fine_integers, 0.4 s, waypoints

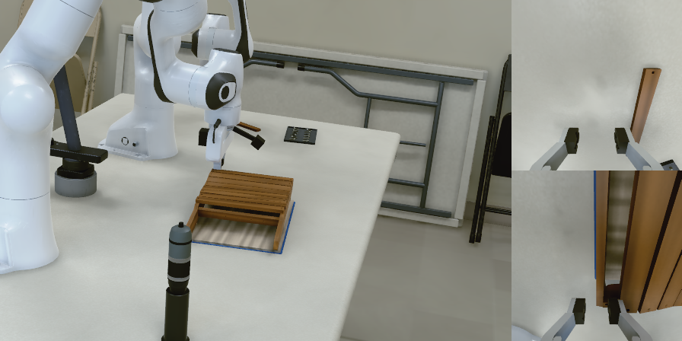R 321 133 80, 0 0 -100, 11 -99 0, 25. L 126 690 67, 0 0 -100, 48 88 0, 40. Camera 830 -1692 751, -21 92 -34, 97 25 8
32060,13289,7970,-31360,-1746,40,2453,12647,69034,6685,7794,30424,-12,3952

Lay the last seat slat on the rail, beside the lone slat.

32061,13286,7970,-31361,-1745,41,2453,12726,72961,5574,7791,30425,-18,3552
